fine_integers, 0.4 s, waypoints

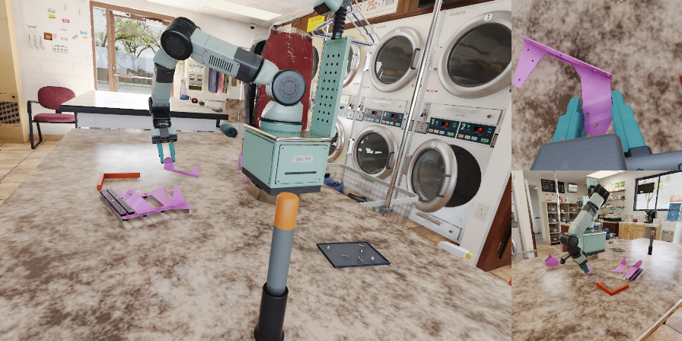R 348 -271 66, -10 46 -88, 99 -4 -13, 32. Camera 500 835 371, -42 -86 -28, -91 41 10
34807,-27133,6608,-19729,-18455,-3456,3186

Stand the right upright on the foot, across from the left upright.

37802,-24852,7905,-19762,-20627,2431,2667
